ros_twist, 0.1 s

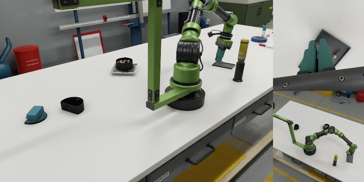R 143 -477 802, 9 14 -99, 84 -54 0, 8. Camera -573 751 1269, 69 -58 -44, -65 -76 -2

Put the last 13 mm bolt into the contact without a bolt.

twist: {linear: {x: 0.021, y: 0.015, z: 0.010}, angular: {x: 0.03, y: 0.04, z: 0.13}}
gripper: {position: 0.000}
